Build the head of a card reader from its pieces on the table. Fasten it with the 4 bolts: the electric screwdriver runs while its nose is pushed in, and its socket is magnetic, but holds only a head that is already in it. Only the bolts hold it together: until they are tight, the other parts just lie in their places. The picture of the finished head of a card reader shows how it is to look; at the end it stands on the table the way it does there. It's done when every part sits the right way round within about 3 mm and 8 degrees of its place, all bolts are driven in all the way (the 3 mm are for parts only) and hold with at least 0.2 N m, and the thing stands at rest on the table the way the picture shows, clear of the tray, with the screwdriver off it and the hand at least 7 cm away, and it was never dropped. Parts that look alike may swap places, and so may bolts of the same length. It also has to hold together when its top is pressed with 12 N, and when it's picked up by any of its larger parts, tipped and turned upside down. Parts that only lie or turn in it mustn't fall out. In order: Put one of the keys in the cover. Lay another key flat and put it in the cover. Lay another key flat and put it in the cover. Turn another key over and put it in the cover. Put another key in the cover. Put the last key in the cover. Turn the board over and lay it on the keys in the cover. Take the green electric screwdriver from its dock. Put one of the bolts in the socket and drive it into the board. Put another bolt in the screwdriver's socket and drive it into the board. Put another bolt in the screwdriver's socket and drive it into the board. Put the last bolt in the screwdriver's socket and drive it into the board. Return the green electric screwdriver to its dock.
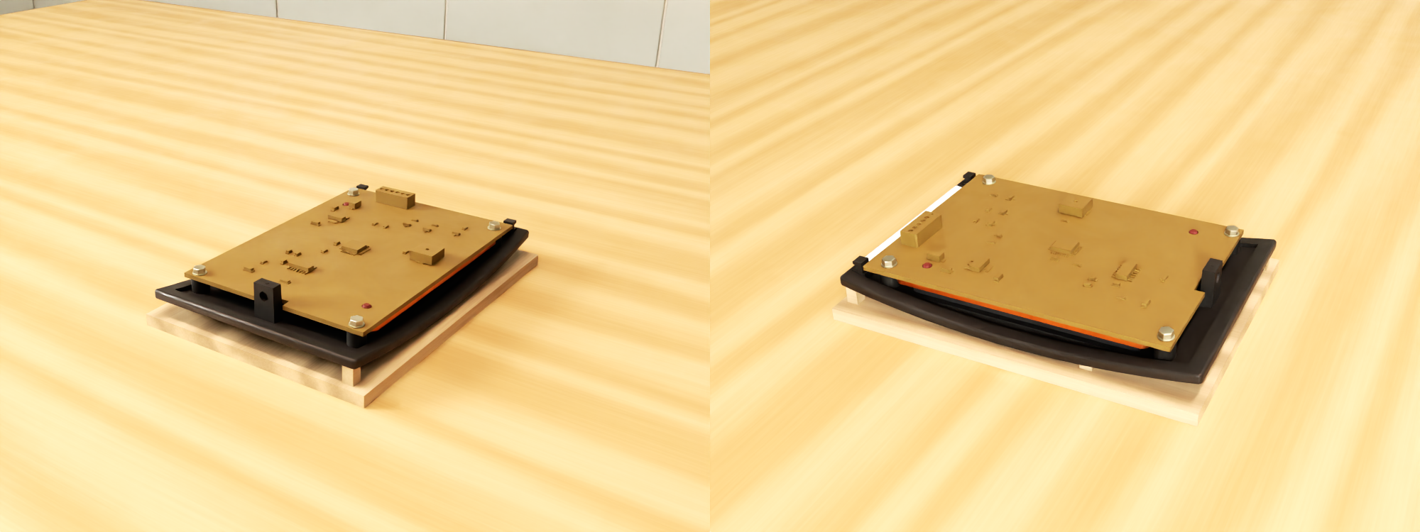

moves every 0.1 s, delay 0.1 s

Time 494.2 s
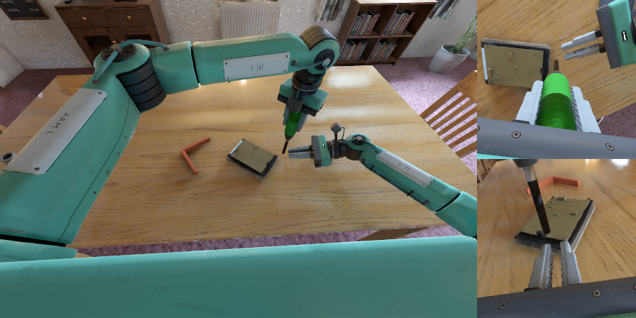C553 R541630354406531511511500599011e641598270 L534594350501600500584500446035e440543332 E497554

R474499505499503492500 L470503480500467500500
R469499506499504490500 L473504482500470500500
R468500507499505489500 L476505485499475500500
R471502506499504491500 L481505489499482500500
R475505505499503494500 L486504492500487500500
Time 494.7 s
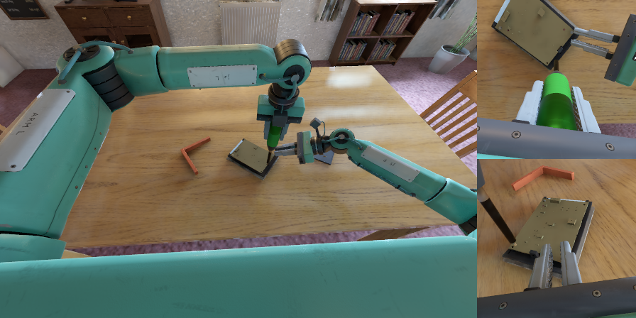C553 R527630357413546516518500598011e637596281 L520597342501600500600499495035e427544332 E497554

R481507503499502496500 L491502494500492500500e492498499
R486506501 L495500496500496500500
R492504499 L497499498
R495502499
R497501499
